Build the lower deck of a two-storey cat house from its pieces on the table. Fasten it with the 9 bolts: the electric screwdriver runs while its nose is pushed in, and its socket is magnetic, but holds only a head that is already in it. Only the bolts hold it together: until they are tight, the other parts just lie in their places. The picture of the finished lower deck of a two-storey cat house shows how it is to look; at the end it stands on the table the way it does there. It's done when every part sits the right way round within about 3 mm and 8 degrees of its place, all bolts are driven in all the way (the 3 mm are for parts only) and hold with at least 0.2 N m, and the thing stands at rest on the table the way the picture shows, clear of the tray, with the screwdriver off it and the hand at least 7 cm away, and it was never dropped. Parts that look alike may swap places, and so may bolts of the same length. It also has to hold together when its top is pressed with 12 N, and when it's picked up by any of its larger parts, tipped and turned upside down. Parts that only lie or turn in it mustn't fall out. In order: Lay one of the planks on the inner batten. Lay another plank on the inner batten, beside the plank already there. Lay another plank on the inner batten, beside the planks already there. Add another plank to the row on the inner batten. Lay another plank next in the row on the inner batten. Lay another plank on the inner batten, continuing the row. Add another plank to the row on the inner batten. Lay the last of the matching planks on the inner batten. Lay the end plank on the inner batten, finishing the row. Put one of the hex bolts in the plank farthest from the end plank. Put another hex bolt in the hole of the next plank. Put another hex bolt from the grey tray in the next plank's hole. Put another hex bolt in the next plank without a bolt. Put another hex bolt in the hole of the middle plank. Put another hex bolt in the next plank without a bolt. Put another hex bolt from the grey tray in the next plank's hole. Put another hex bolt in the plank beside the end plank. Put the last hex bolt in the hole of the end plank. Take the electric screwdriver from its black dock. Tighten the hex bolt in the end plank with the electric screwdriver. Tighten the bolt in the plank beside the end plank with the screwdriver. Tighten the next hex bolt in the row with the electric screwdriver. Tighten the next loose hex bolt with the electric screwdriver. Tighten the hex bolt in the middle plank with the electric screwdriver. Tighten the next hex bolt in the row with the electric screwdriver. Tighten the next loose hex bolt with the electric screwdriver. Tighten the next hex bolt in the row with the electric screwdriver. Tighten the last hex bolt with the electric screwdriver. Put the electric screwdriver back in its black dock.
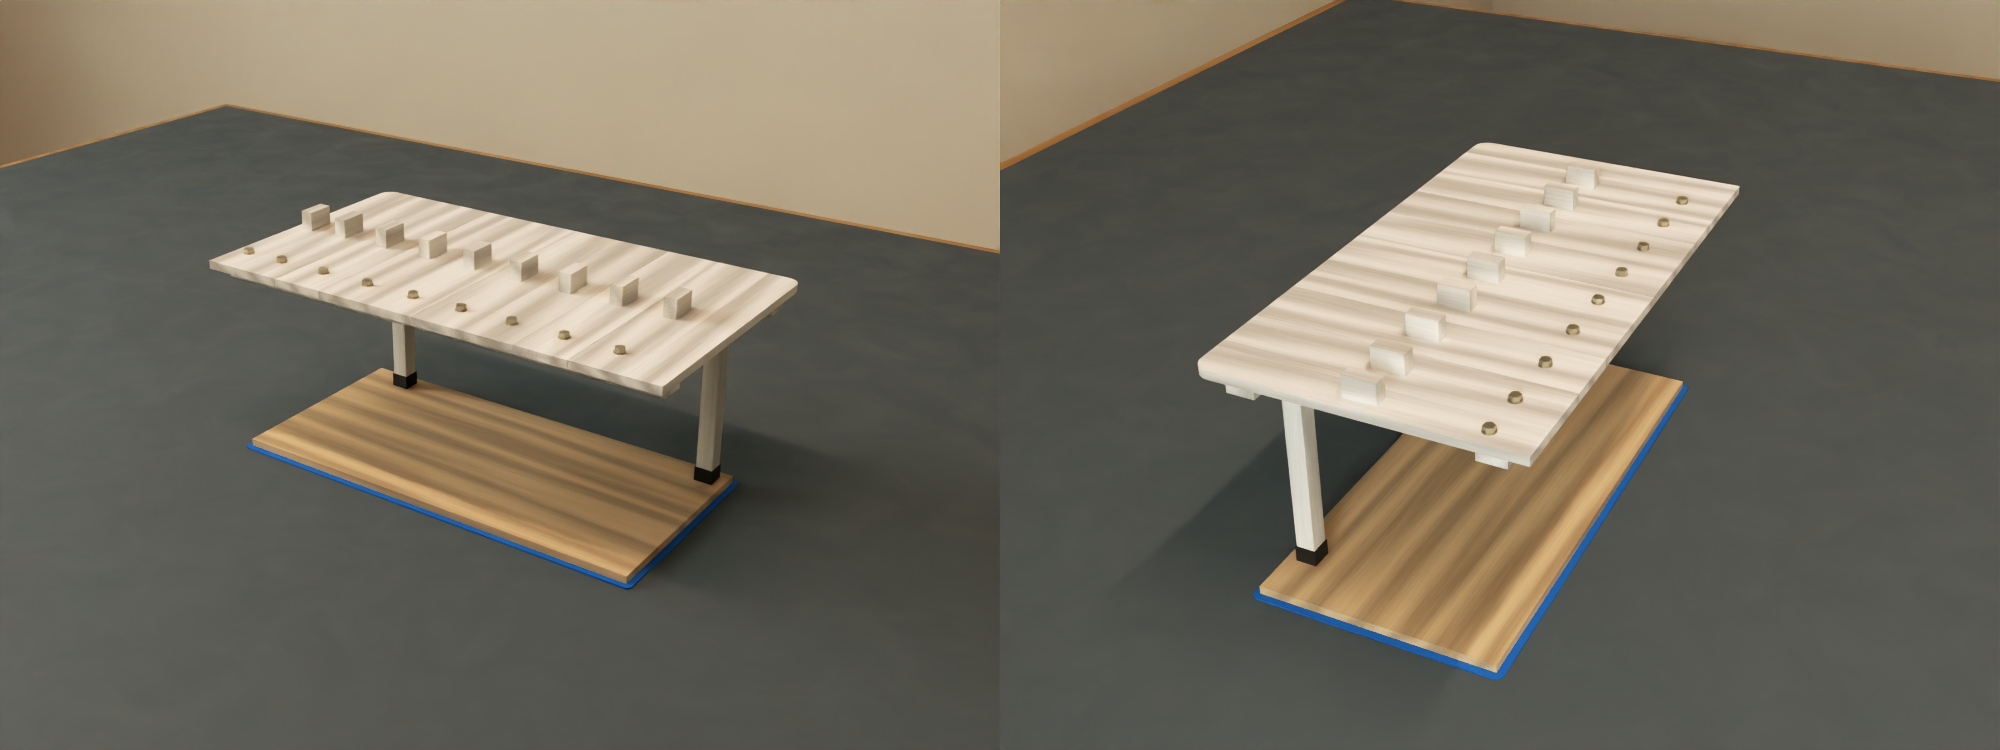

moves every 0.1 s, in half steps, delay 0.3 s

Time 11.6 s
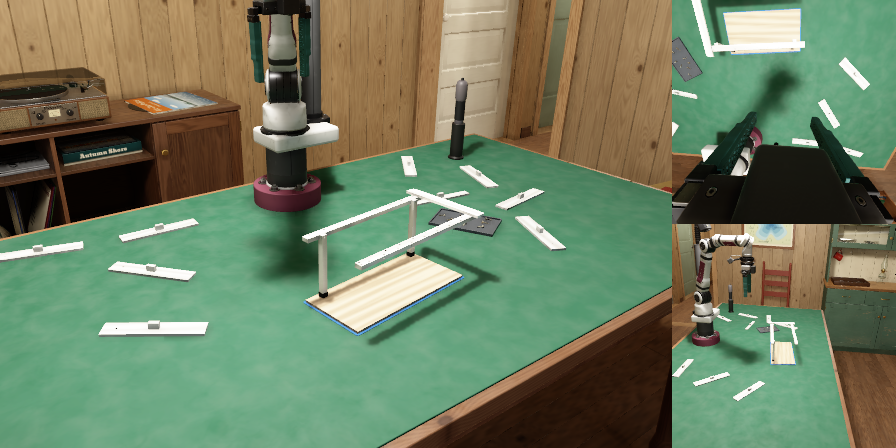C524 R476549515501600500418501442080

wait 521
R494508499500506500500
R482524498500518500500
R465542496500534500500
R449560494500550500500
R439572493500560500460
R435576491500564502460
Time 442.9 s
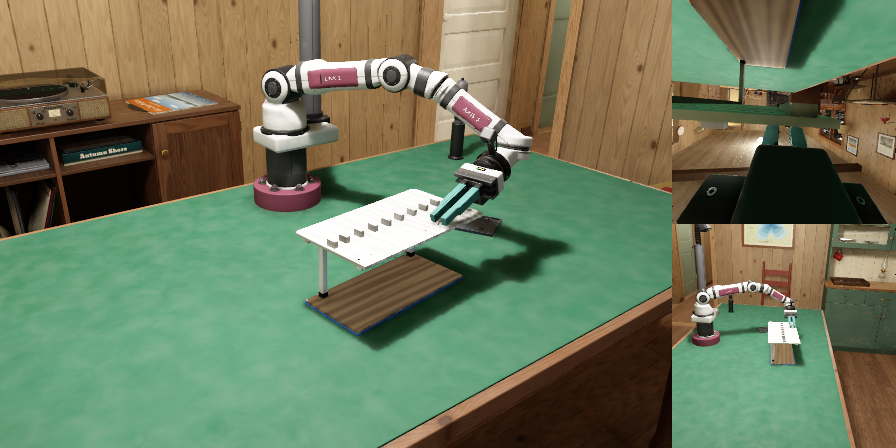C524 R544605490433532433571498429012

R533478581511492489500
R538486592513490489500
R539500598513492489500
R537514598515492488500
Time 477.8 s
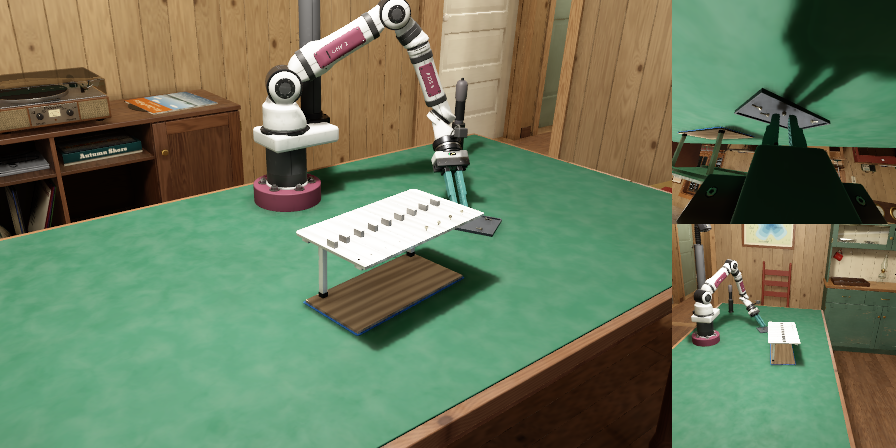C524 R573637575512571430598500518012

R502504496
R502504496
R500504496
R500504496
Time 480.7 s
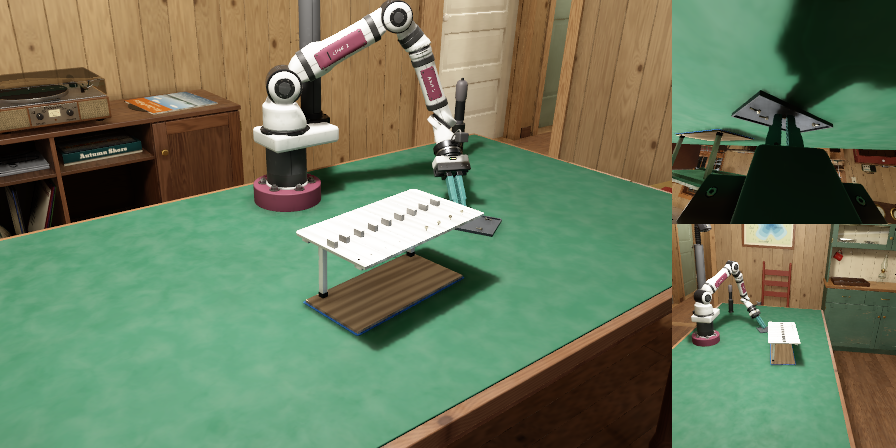C524 R573638573512571430598500517006

R455442424513556505500
R453442419515558504500
R453442419516558502500
R455442419518556500500
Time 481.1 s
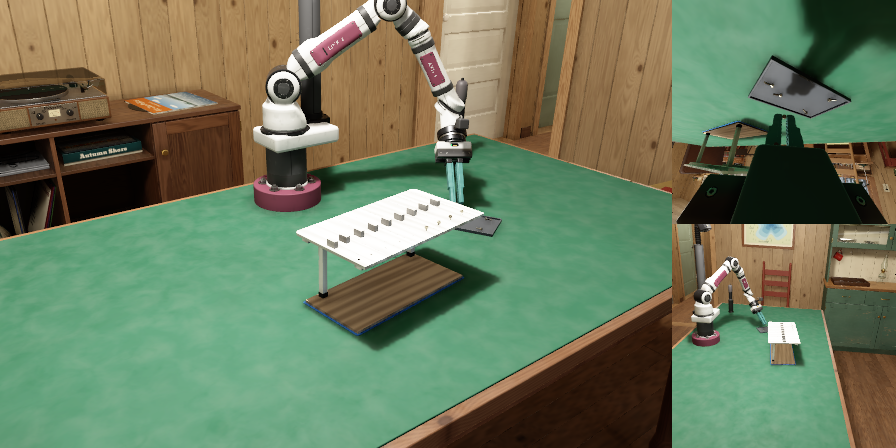C524 R568629566498574433600500497006

R457444418522554498500
R457444418524552495500
R459446420525552493500
R461448420525550489500
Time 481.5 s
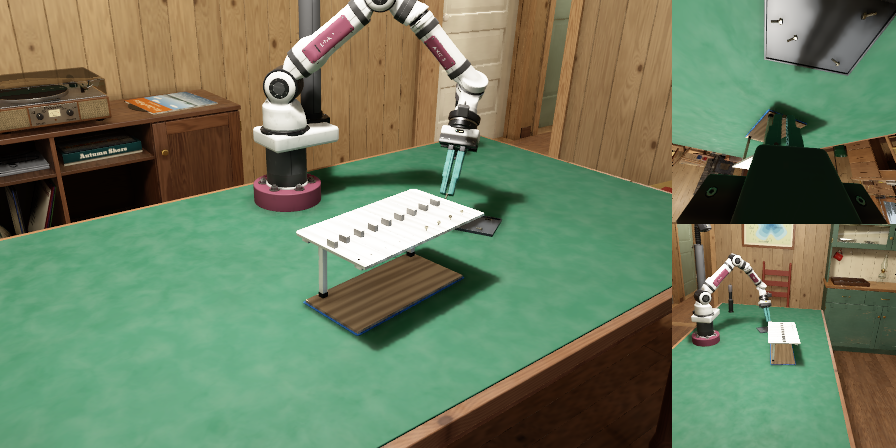C524 R557615548471584454589505454006

R461452418527548485500
R463454418526546479500
R464458415525546475500
R466462413525544471500
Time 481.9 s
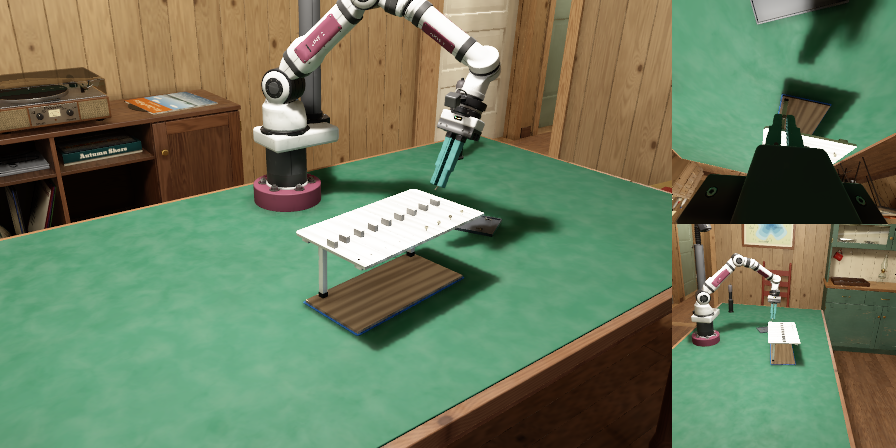C524 R550606534467592479571510430006

R466470409522542463500
R467478405519540458500
R469492401515538454500
R471502399509538451500
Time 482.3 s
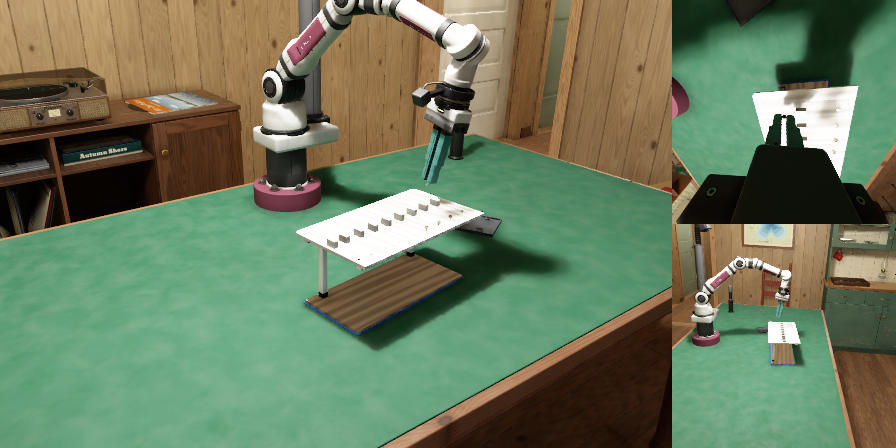C524 R543597516483598506547514413006

R473512398502536449500
R473518398496532448500
R476524410491528455500
R482530428490522465500
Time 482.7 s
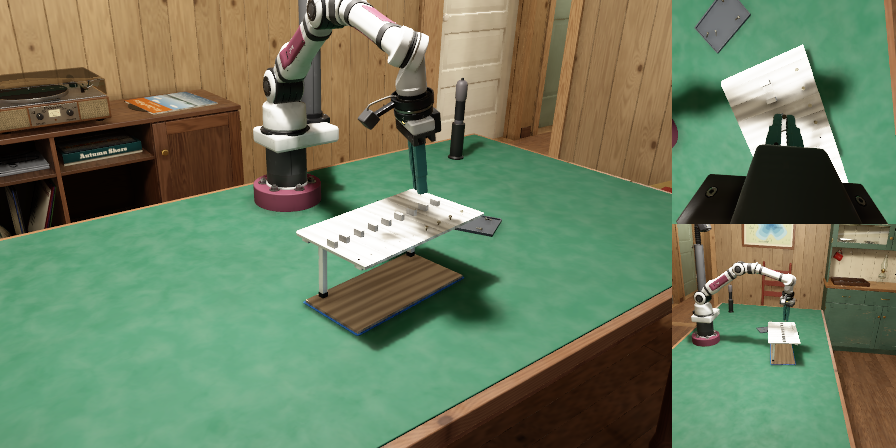C524 R536596493525596516523510403006

R489534457492514479500
R496534484
R500524500
hold
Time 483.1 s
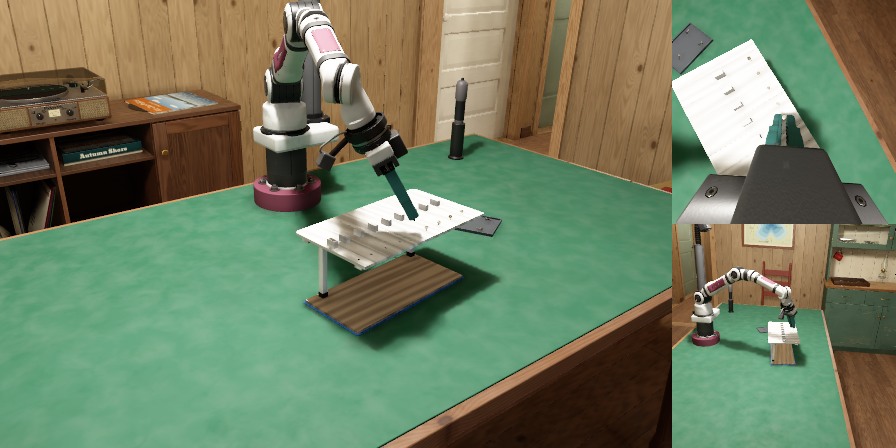C524 R532600479549587507511502401006

hold
hold
hold
hold
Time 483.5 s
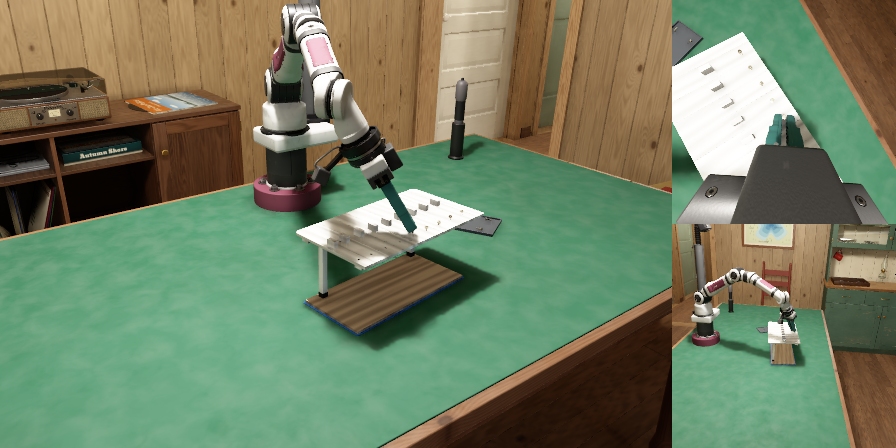C524 R531604478551586504509500400006

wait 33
R500500500500500498500
R500502500501498494500
R500506500501498494500
R500506500
R500506500
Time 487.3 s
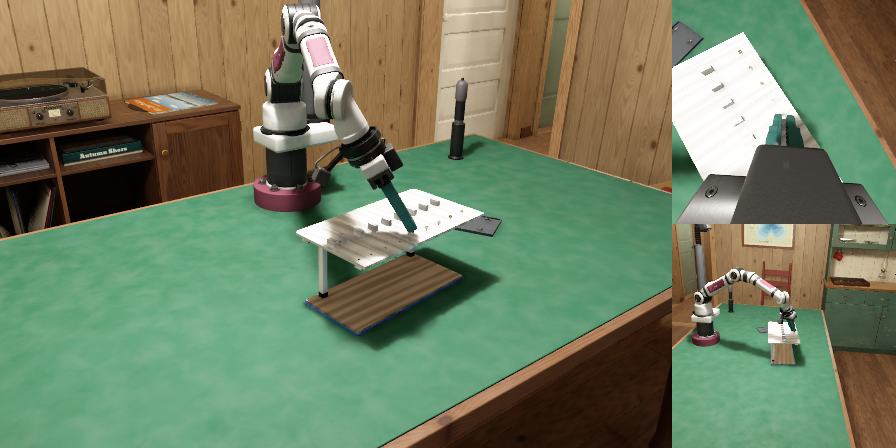C524 R532604478551586504509500400006

R500506500
R500506500
R498506500
hold
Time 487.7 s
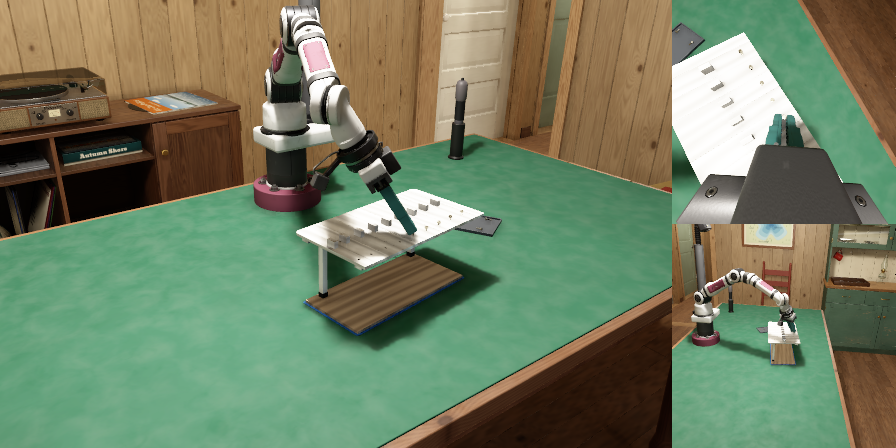C524 R532605478553584505510500400006

hold
hold
R500500500
hold
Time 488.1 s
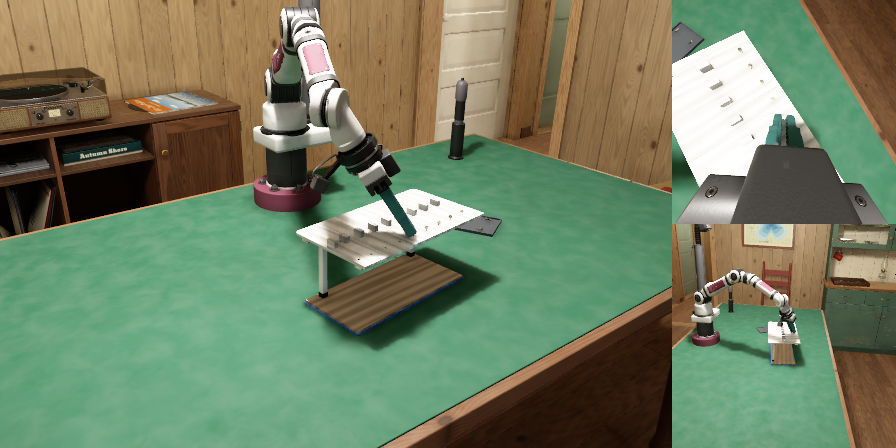C524 R531606478553584505510500400006

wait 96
R500500500500500500514
R500500500500500500506
hold
hold
hold
hold
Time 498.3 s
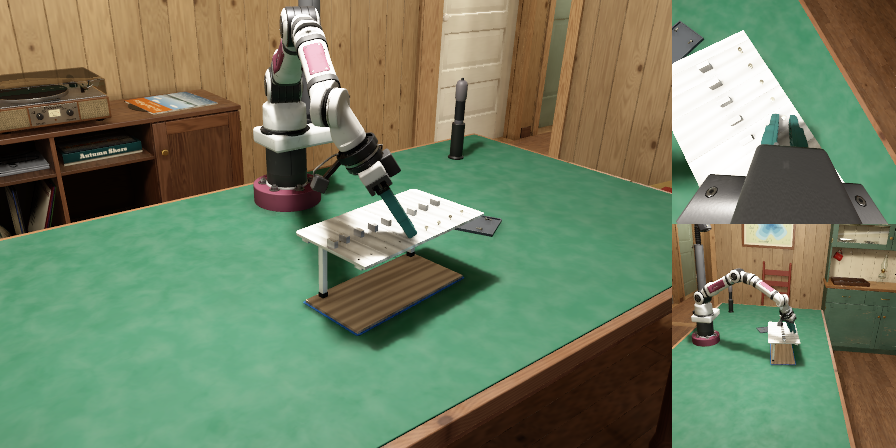C524 R531606478553584505510500400020

R498494500
R496474502500502500500
R497458510506508503500
R505454528519522510500
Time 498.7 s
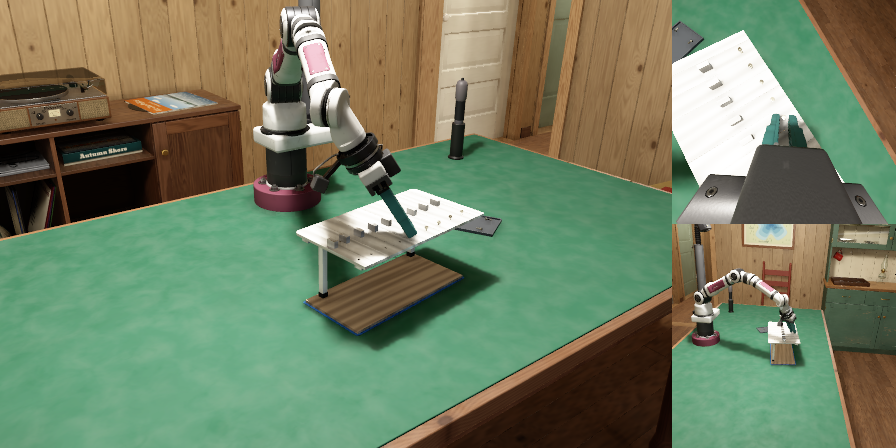C524 R531606478553584505510500400012

R515458545530534515500
R522460554534540518500
R524466556536544520500
R523474558534544520500
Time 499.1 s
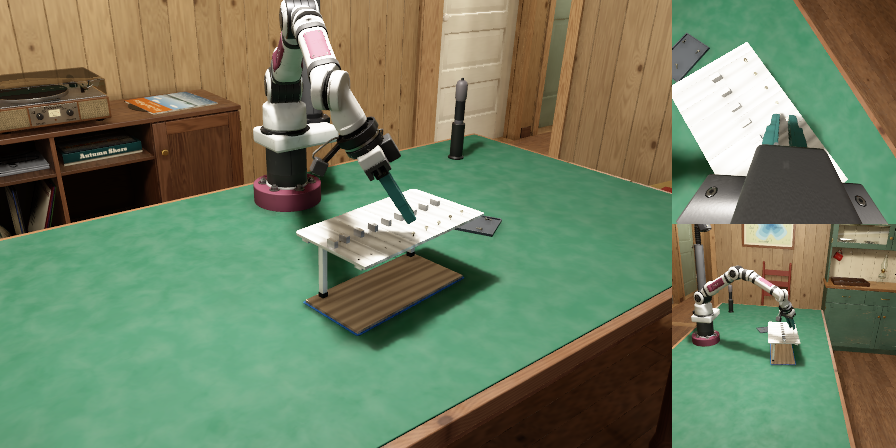C524 R532598482550586507499509400012

R523482558531544523500
R521490558529546523500
R520494556527546525500
R520498556525546525500
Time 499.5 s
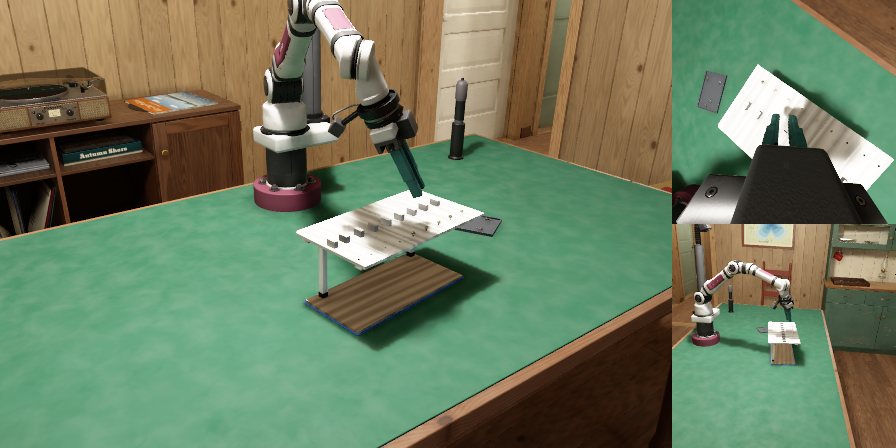C524 R536592492542590513470527408012

R522504556523546526500
R520508554519546524500
R520514552517546524500
R522518552513546525500
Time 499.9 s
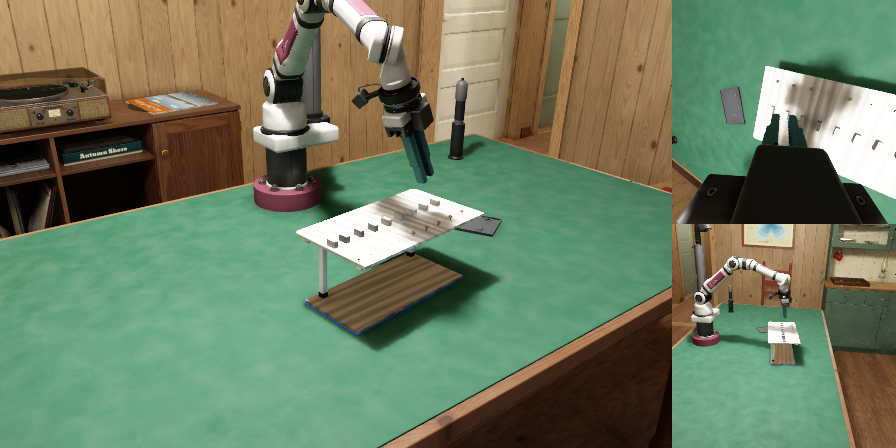C524 R540591504531593518438535430012

R522522552511546525500
R520524552509544523500
R520528550509544523500
R519530548505544524500
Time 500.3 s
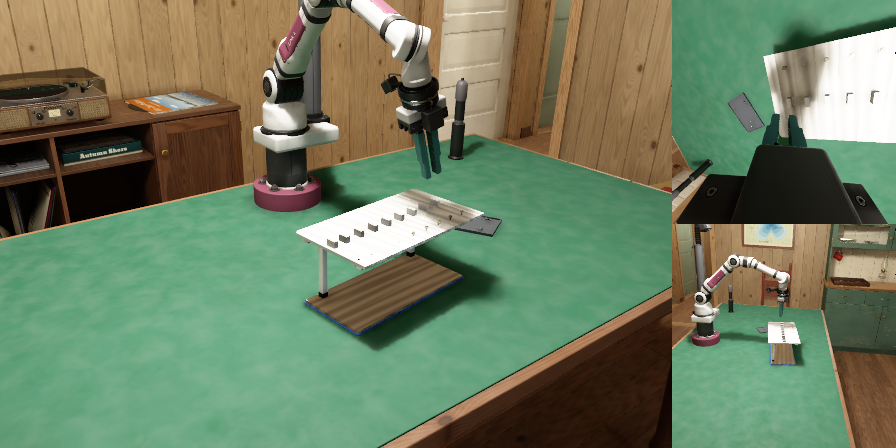C524 R545594515521596520413528459012

R519530546502544522500
R519530546500544520500
R519532546500546520500
R519532548498544520500
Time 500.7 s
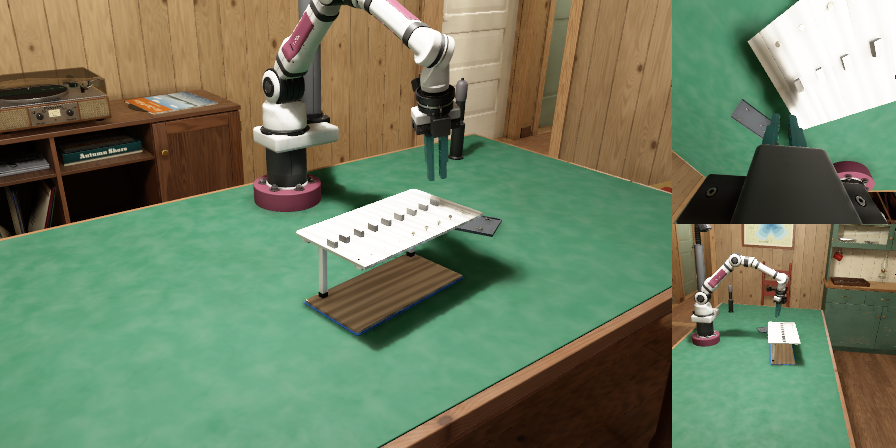C524 R549599526510597520401512491012

R519532548496544519500
R519532546494544517500
R519532546494544517500
R519534544492544515500
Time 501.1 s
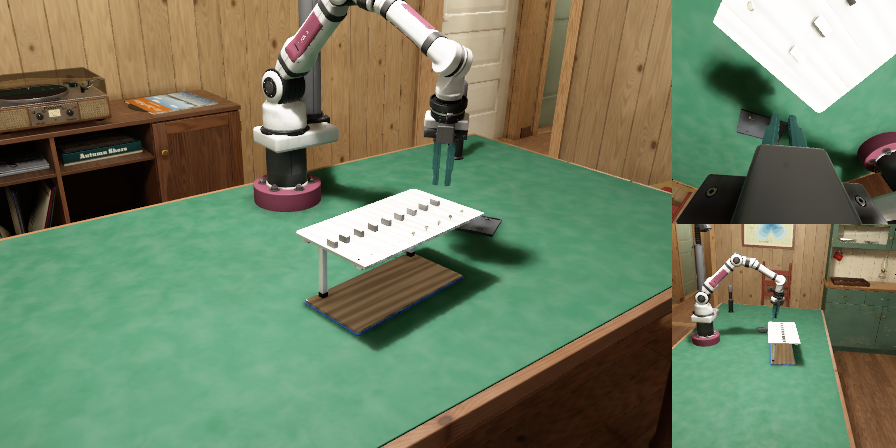C524 R553606535501598518403497522012

R519534544489544513500
R521534546489542513500
R521534546489542513500
R519536546487544511500
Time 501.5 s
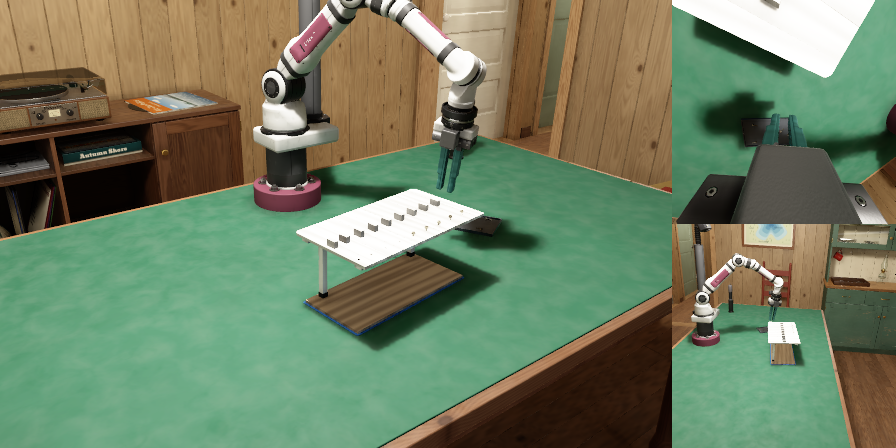C524 R557613545493599514415487552012

R519536544485544510500
R521536544485542508500
R523536546485542506500
R521536546483542506500
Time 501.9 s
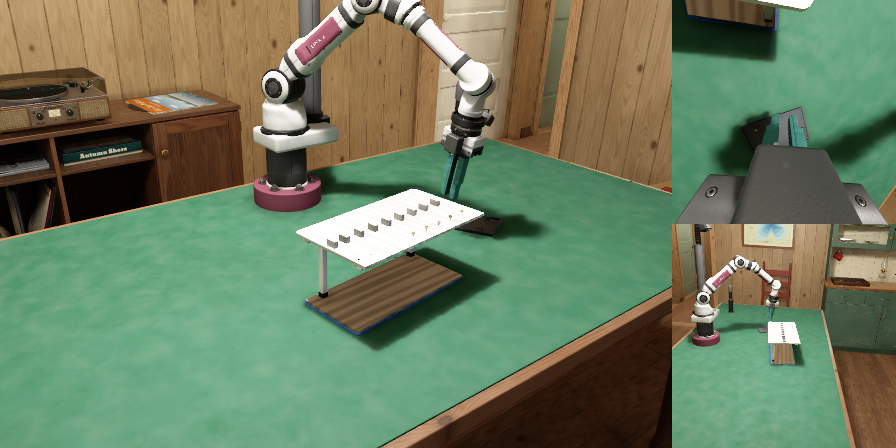C524 R561620555486599508437485576012

R519536542482540504500
R516534536484534502500
R511532527490526501500
R504532514494514501500
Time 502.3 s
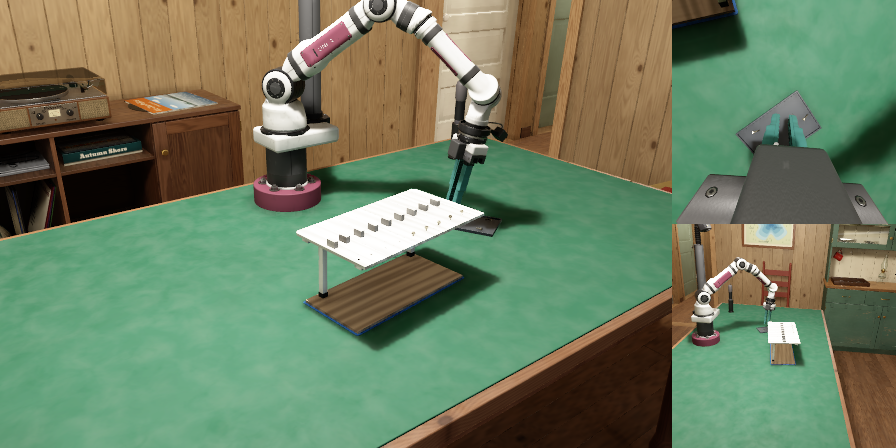C524 R565628564481598501464492593012

R498528502
R498516500
hold
R500500500
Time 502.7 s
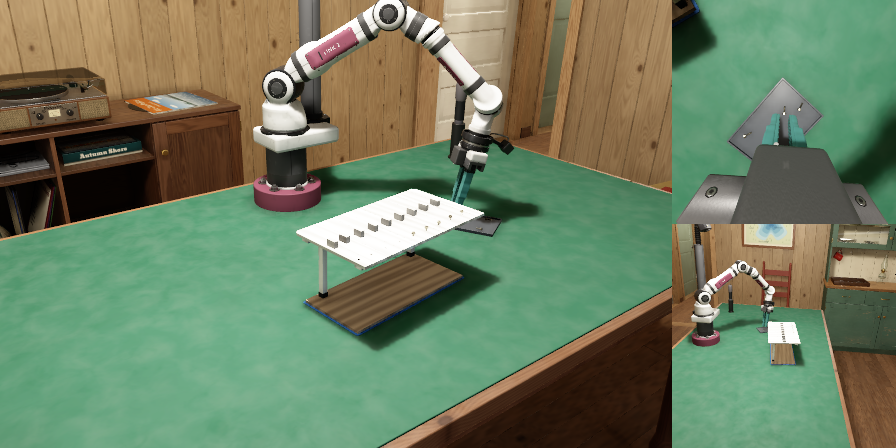C524 R568635570479598496482500598012

hold
hold
hold
hold
hold
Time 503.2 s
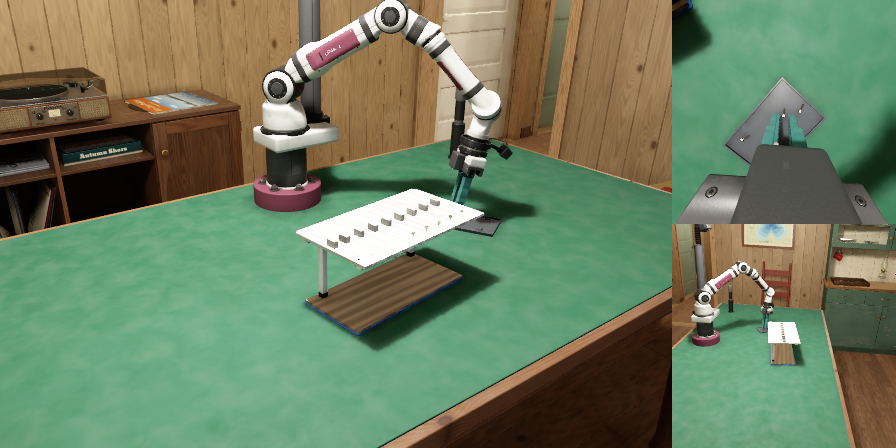C524 R567637570479598496482500598012

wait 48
R498504500500498500500
R498506498
R498508498
R498506500
R498506500
R500506500
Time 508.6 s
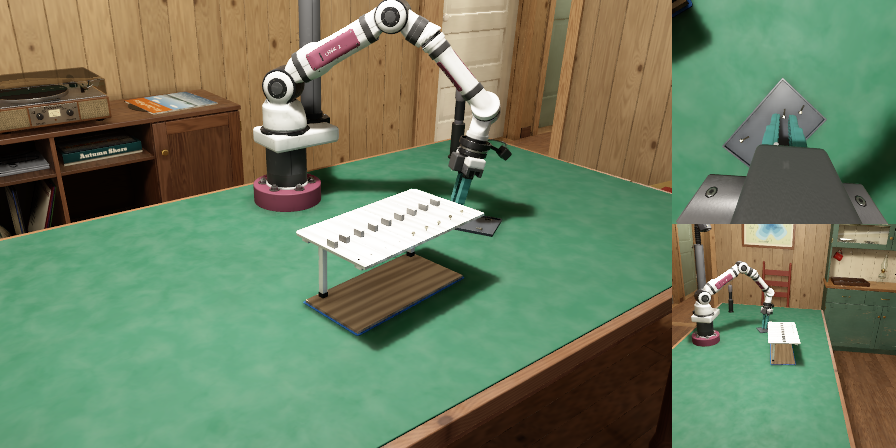C524 R567638569479598496481500598012

R500506500
R500506500
R498506500
R498506500
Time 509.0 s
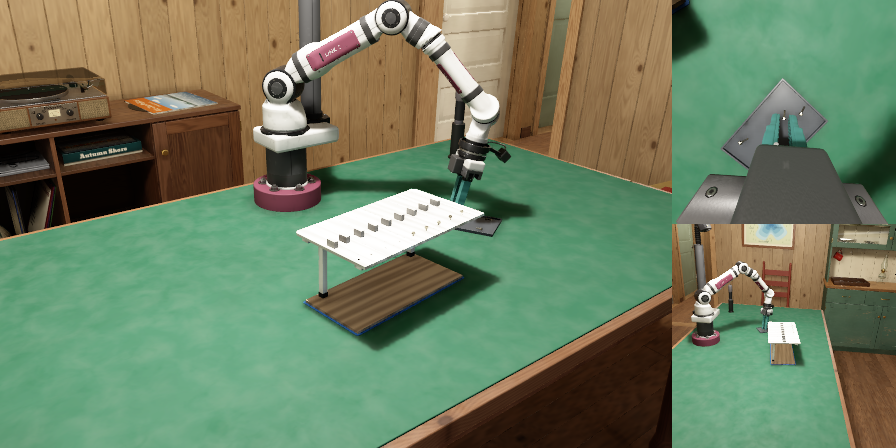C524 R567640569479598496481500598012

hold
hold
R500500500500500500488
hold
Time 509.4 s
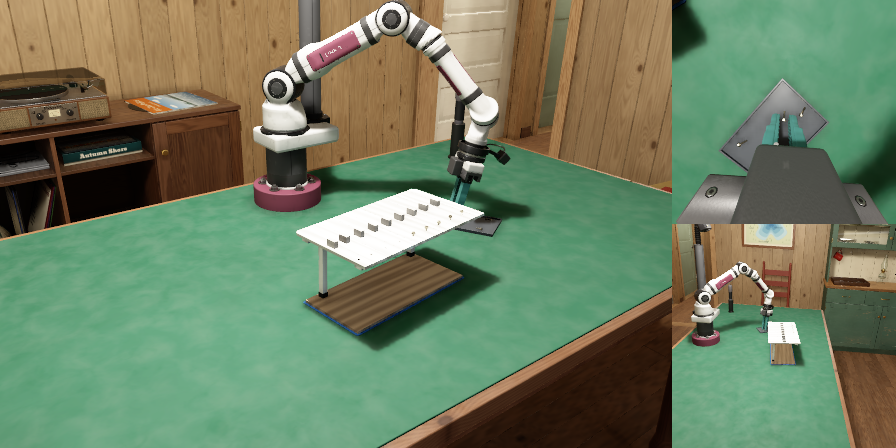C524 R567641569479598496481500598012

hold
hold
hold
hold
hold
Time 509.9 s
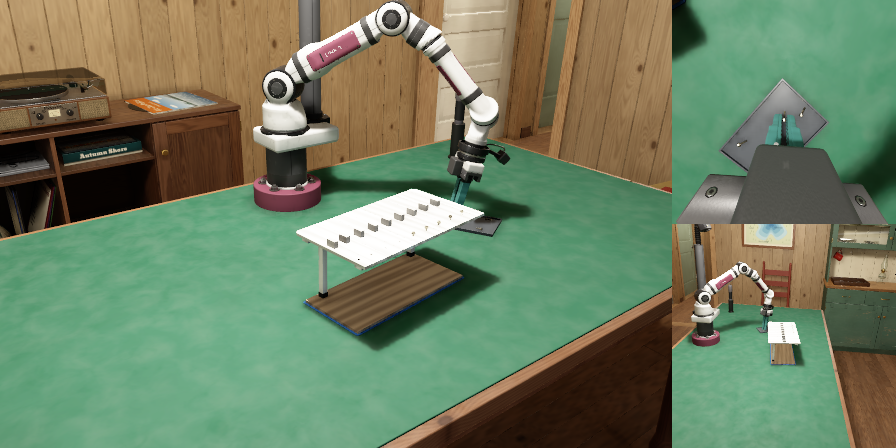C524 R567641569479598496481500598006

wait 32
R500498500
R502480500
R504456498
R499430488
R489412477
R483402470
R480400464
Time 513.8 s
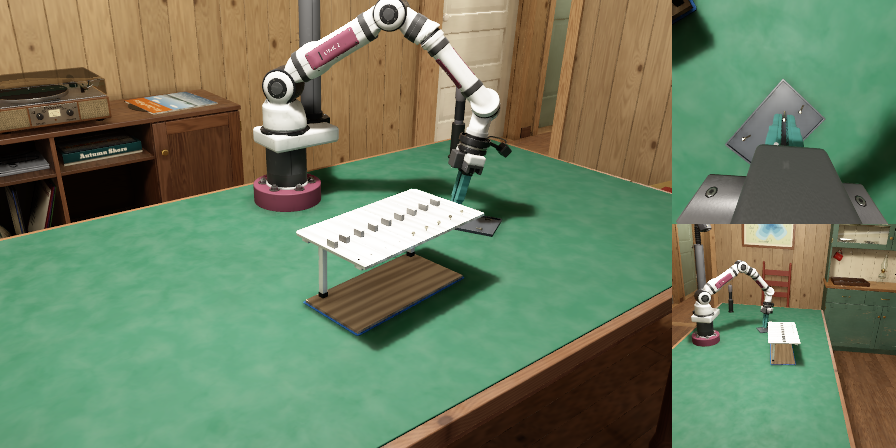C524 R567634569480598496481500598006

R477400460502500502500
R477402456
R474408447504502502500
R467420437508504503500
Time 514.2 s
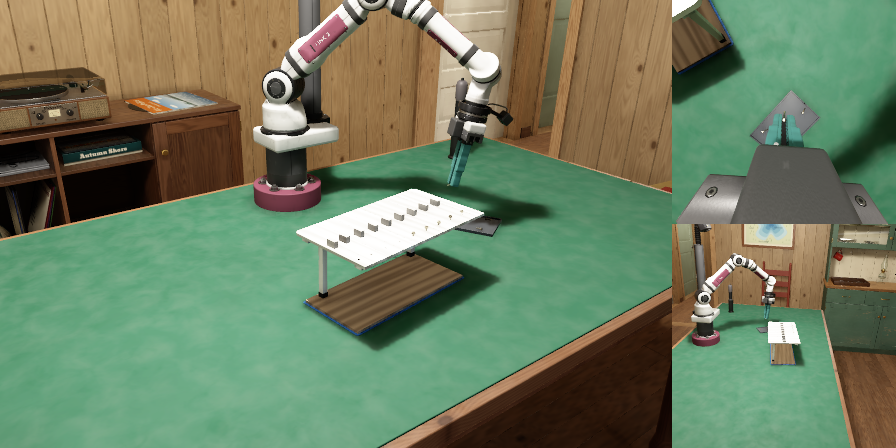C524 R564614563481598496481500598006

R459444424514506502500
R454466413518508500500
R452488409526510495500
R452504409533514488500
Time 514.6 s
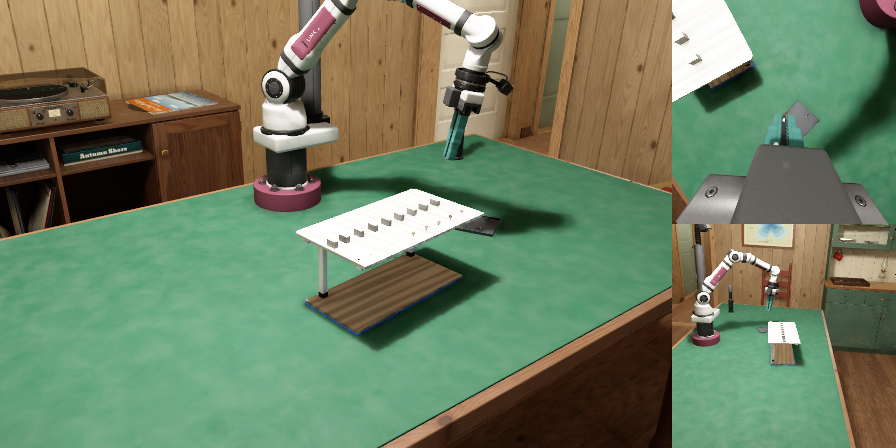C524 R557595549481598503483493598007

R456510410536516478500
R458512410537516470500
R462512410532518460500
R464510409527520451500
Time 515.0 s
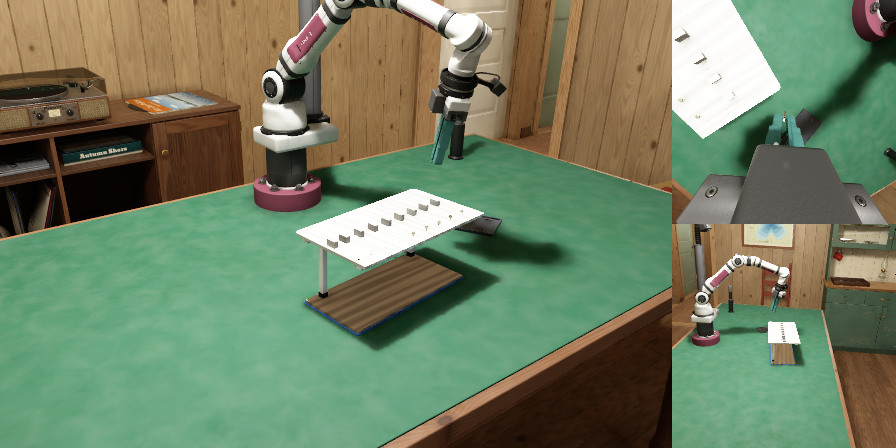C524 R548594533488596524490475596006

R466510409518520444500
R468510409507522439500
R472510411497524438500
R474508410491526439500
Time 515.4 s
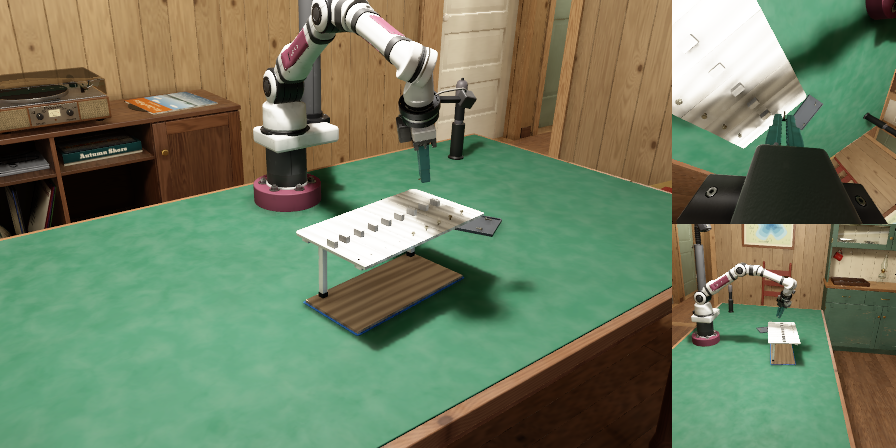C524 R540596514521587544491457590006

R474508412481526442500
R472508415474528445500
R473508417468530449500
R475508420465532454500
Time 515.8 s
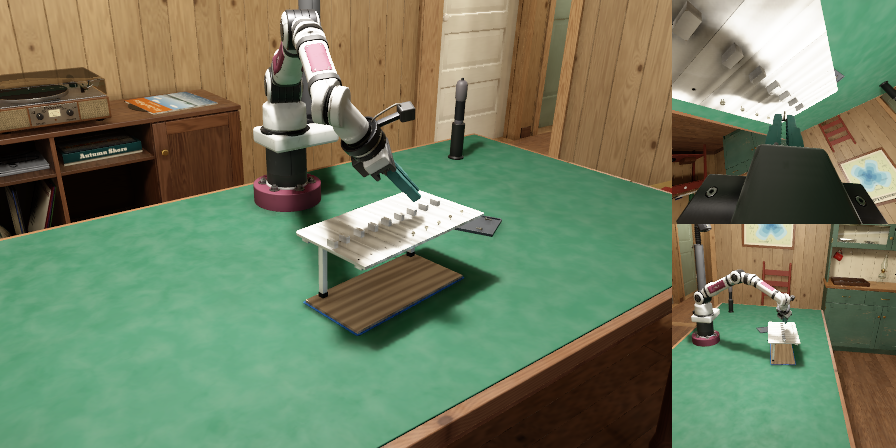C524 R534597494567566533488466593006

R476510430464530464500
R480514444469526473500
R488522467480516486500
R496528486491508495500
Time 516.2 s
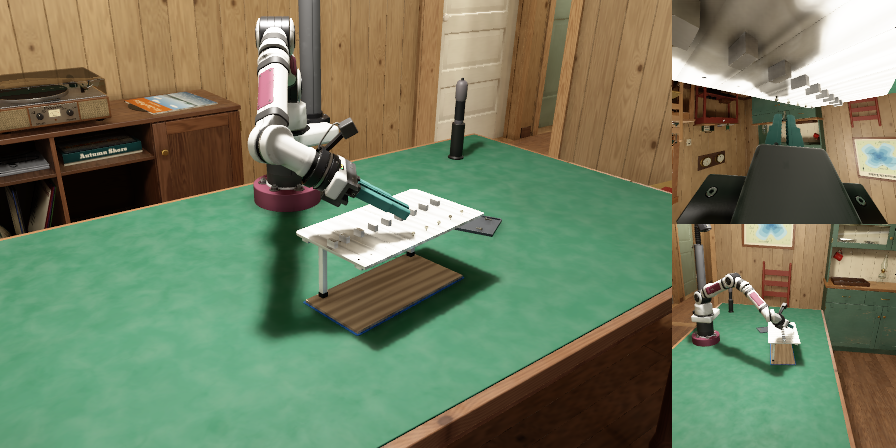C524 R529598479588547507499488599006

R500522498
hold
hold
hold
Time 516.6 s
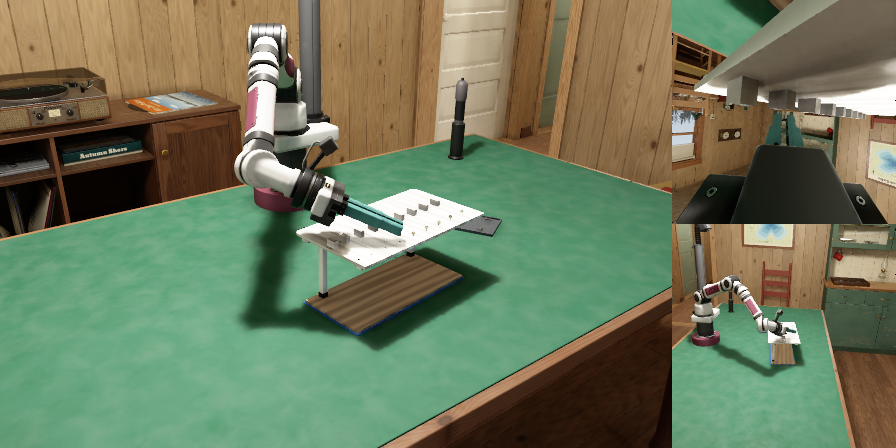C524 R527603473592538492508500600006

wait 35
R500502500500500502500
R500506498500500504500
R500506498
R500506500
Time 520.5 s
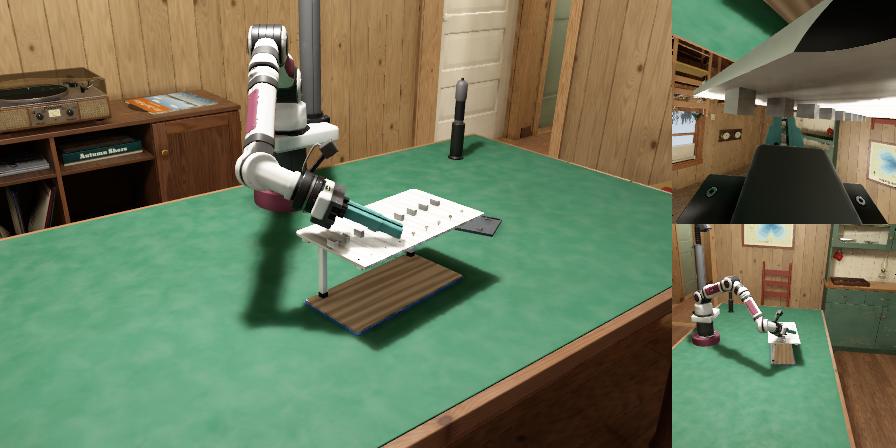C524 R527604473592539492508500600006

R500506500
R500506500
R500504500
R500504500
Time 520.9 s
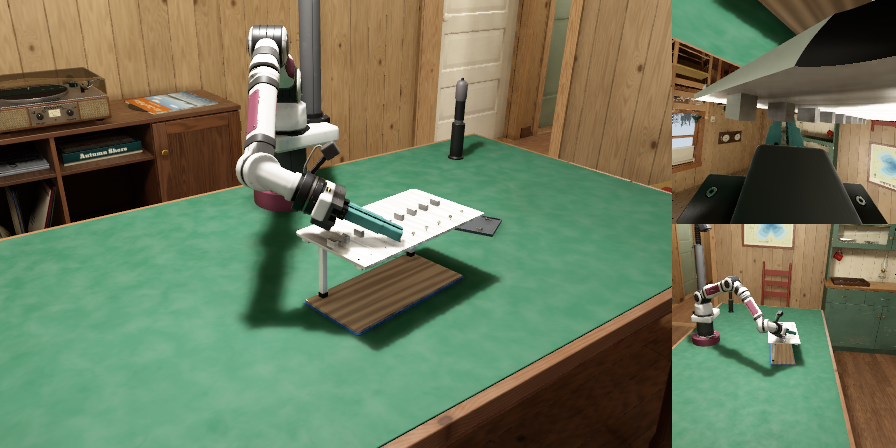C524 R527605473591540493508500600006

R500504500
hold
hold
hold
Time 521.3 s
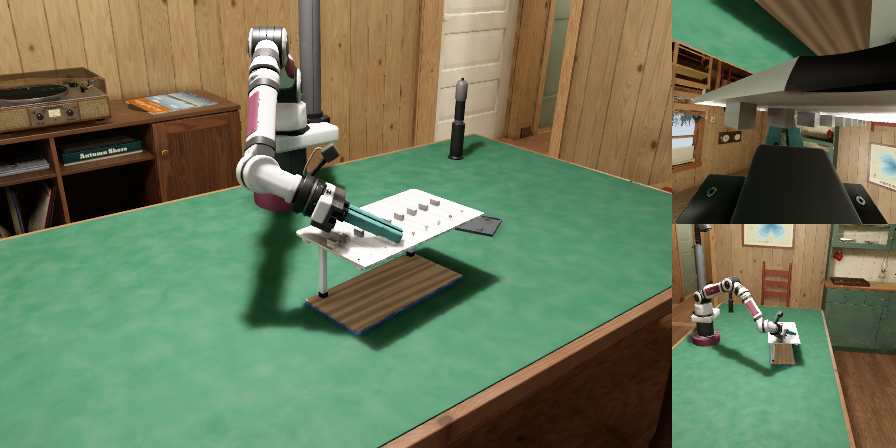C524 R527606473591540493508500600006

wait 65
R500500500500500500514
R500500500500500500506
hold
hold
R498496500
R495480507502498502500
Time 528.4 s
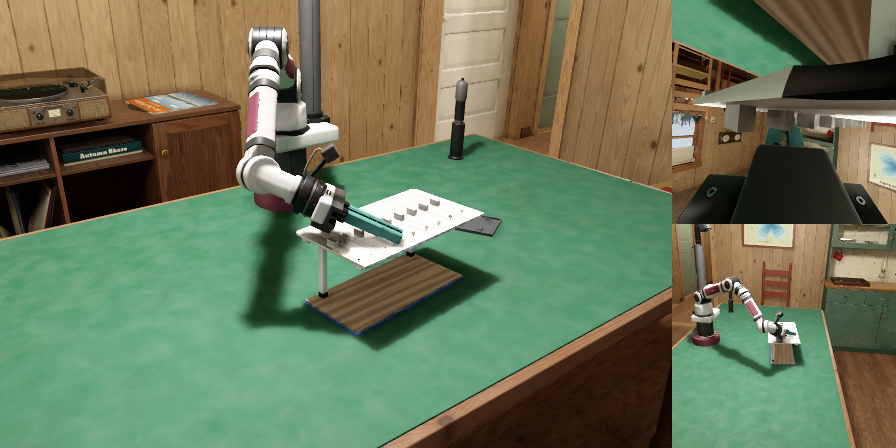C524 R527606473591540493508500600012

R496468519509496505500
R512468553524486517500
R530474585537478528500
R540480604544476537500
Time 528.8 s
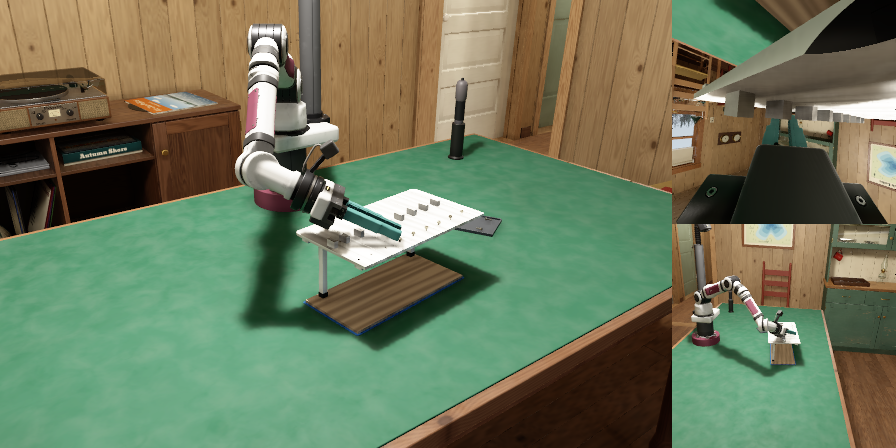C524 R526603474591541494507499600012

R540484610543476544500
R539488612537476546500
R536492611532478549500
R536494611524482552500
